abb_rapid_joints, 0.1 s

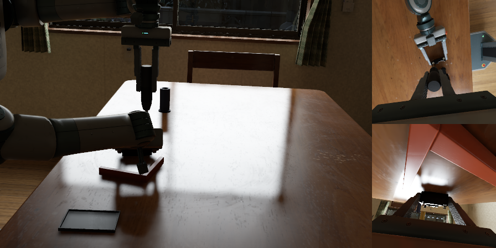R joints 60 46 -77 94 124 -54 106, 573 -83 21, -13 84 -53, -99 -16 0, 88. L joints 96 6 -83 85 -85 98 -12, 596 -69 200, 1 1 -100, -100 3 -1, 31. Torso joints 610. Base. Camera 748 -1251 490, -3 95 -31, 100 5 4
T_ROB_R: MoveAbsJ [60.3,45.5,-76.6,94.0,124.1,-53.9,105.8], vmax, fine, tool0;
T_ROB_R: g_MoveTo 88.1;
T_ROB_L: MoveAbsJ [95.8,5.9,-83.2,84.6,-85.2,98.4,-12.2], vmax, fine, tool0;
T_ROB_L: g_MoveTo 31.4;
Set_torso [609.8];
Set_base [0.0,0.0,0.0];

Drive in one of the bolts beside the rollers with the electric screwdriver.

T_ROB_R: MoveAbsJ [60.3,45.6,-76.7,94.0,124.1,-54.0,105.9], vmax, fine, tool0;
T_ROB_R: g_MoveTo 47.9;
T_ROB_L: MoveAbsJ [95.5,5.4,-83.5,83.7,-85.7,98.0,-12.7], vmax, fine, tool0;
T_ROB_L: g_MoveTo 21.4;
